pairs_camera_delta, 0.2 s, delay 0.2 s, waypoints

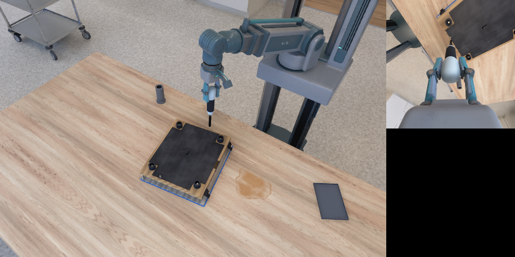R 69 -127 1112, 2 65 76, -83 44 -35, 36. Base. Camera 1032, -2 -65 -76

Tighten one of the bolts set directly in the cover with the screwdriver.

position x=+6 y=+8 z=+1 rotation rx=-0.2 ry=+0.1 rz=+0.0 grip=-36 | base forward=+0 left=-1 turn_left=+0.0
